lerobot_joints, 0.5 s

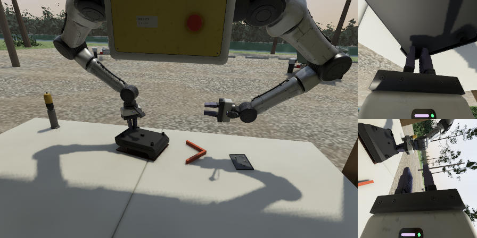R joints 47 57 -116 114 23 39 96, 231 -124 994, 1 100 1, 1 -1 100, 27. L joints 60 48 -124 113 39 -53 129, 292 250 847, 1 -1 -100, -64 77 -1, 14. Torso joints 523. Base. Camera -574 -92 1287, 91 10 -40, 13 -99 3
{"right_j1.pos": 46.5, "right_j2.pos": 57.1, "right_j3.pos": -116.2, "right_j4.pos": 113.7, "right_j5.pos": 22.7, "right_j6.pos": 38.7, "right_j7.pos": 96.0, "right_grip.pos": 28, "left_j1.pos": 60.5, "left_j2.pos": 48.5, "left_j3.pos": -123.7, "left_j4.pos": 113.1, "left_j5.pos": 39.5, "left_j6.pos": -52.8, "left_j7.pos": 128.6, "left_grip.pos": 14, "t1.pos": 522.9, "forward.pos": 0.0, "left.pos": 0.0, "turn_left.pos": 0.0}

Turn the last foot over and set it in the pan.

{"right_j1.pos": 46.6, "right_j2.pos": 57.1, "right_j3.pos": -116.2, "right_j4.pos": 113.7, "right_j5.pos": 22.6, "right_j6.pos": 38.6, "right_j7.pos": 96.1, "right_grip.pos": 28, "left_j1.pos": 60.2, "left_j2.pos": 48.3, "left_j3.pos": -123.6, "left_j4.pos": 112.7, "left_j5.pos": 39.5, "left_j6.pos": -52.7, "left_j7.pos": 128.6, "left_grip.pos": 27, "t1.pos": 522.9, "forward.pos": 0.0, "left.pos": 0.0, "turn_left.pos": 0.0}
